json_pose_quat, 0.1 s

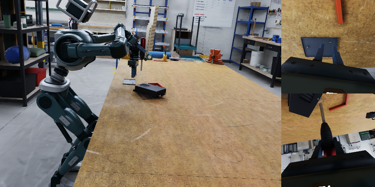R 487 -24 284, 77 14 -62, -17 98 0, 33. L 429 169 64, 0 -2 -100, -21 -98 2, 27. Base. Camera 431 -1713 511, 3 95 -30, 100 -1 6
{"right": {"position": [0.487, -0.024, 0.284], "rotation": [0.435, -0.078, 0.896, 0.038], "gripper": 0.033}, "left": {"position": [0.429, 0.169, 0.064], "rotation": [0.009, 0.994, -0.106, 0.003], "gripper": 0.027}, "base": [0.000, 0.000, 0.000]}

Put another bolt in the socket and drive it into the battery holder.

{"right": {"position": [0.487, -0.024, 0.285], "gripper": 0.000}, "left": {"position": [0.429, 0.166, 0.062], "rotation": [0.012, 0.997, 0.072, 0.000], "gripper": 0.025}}
